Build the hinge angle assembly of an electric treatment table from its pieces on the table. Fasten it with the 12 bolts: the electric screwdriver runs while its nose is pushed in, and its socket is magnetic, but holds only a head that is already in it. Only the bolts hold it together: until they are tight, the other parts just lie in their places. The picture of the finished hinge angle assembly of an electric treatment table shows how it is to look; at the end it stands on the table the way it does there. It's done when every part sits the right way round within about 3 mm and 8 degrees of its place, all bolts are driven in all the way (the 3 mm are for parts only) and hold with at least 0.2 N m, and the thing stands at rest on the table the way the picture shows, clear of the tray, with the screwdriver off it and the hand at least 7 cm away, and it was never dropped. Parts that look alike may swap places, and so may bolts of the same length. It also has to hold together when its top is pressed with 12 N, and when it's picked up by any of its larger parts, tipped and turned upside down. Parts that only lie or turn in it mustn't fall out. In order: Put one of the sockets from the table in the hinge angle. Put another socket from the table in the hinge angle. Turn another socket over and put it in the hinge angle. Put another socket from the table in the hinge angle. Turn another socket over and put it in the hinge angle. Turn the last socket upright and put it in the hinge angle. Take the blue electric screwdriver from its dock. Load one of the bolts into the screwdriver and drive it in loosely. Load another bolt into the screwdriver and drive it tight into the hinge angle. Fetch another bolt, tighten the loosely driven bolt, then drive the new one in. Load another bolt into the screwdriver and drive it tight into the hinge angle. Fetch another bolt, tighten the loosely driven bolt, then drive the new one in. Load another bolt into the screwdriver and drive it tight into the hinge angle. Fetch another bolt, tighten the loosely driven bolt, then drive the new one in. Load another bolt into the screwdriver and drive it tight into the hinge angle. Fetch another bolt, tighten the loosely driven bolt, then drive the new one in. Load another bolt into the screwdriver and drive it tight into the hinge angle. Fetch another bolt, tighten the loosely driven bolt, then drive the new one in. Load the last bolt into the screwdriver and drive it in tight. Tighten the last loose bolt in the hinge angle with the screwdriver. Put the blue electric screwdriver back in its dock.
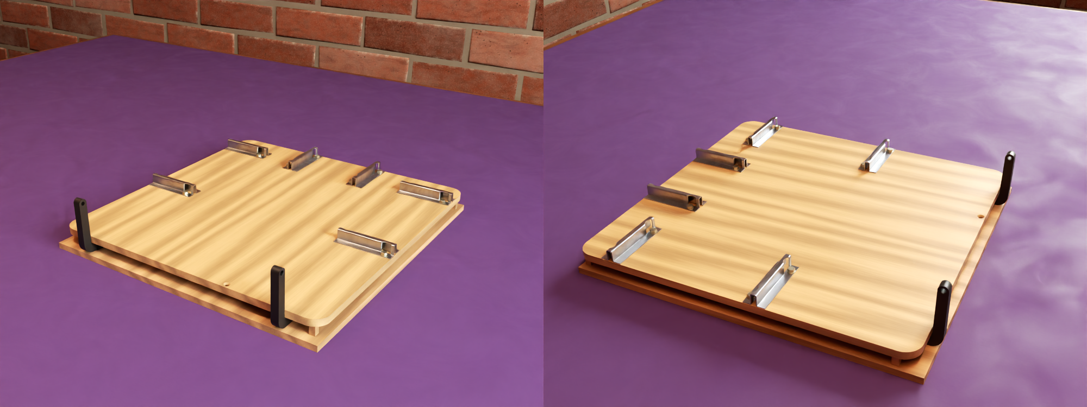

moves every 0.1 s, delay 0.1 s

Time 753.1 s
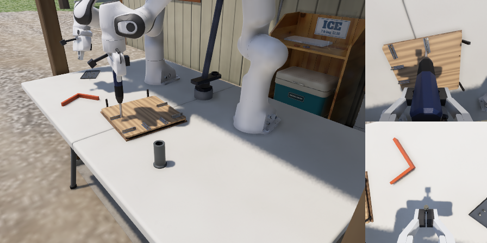C529 R362603615490594467441522578002e455481641 L433597517499600500460499592034e538489505

hold
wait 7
L501503500
L501501500
L501499500
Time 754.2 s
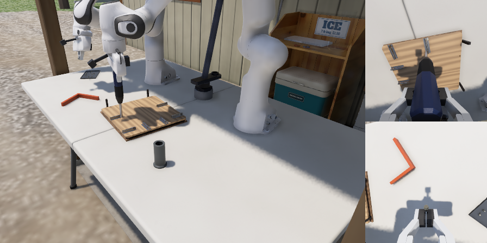C529 R362603615490594467441522578002e455481641 L433597517499600500460499592034e538489505

L501499500
L501501500
L501504500
L501506500
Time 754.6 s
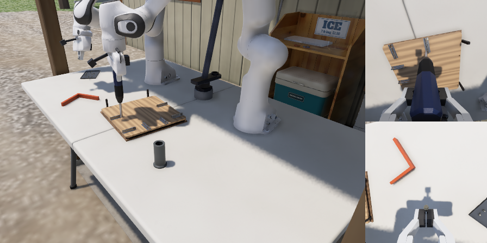C529 R362603615490594467441522578002e455481641 L433596517499600500460499592034e539489505

L501506500
hold
hold
hold
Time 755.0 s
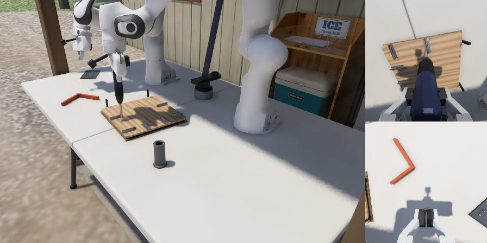C529 R362603615490594467441522578002e455481641 L433597517499600500460499592033e538489505

hold
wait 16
R500500499500499501500 L501503500500499499500
R502500495499498502500 L500500500500496499500
R505501490499496503500 L499494500500493499500
